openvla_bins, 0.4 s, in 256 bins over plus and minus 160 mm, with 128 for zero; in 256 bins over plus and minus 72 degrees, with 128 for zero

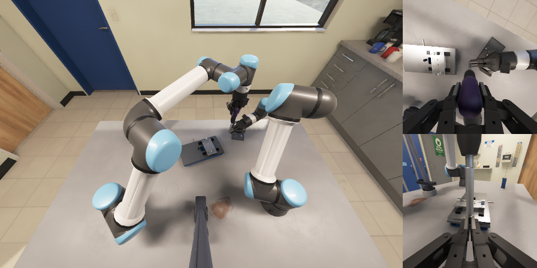R 217 -24 950, -85 48 -19, -51 -69 52, 3. L 199 -135 787, -1 60 80, 91 -33 26, 34. Camera 1616, 0 -60 -80

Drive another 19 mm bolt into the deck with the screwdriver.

128 126 126 128 128 128 0 128 128 128 128 128 128 73
